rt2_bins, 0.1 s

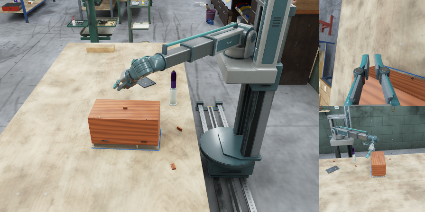R 728 429 218, 58 -47 -67, -80 -16 -58, 11. Base. Camera 527 1648 899, 0 -84 -55, -100 0 0

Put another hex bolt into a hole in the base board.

0 123 112 124 139 130 118 226 128 128 128
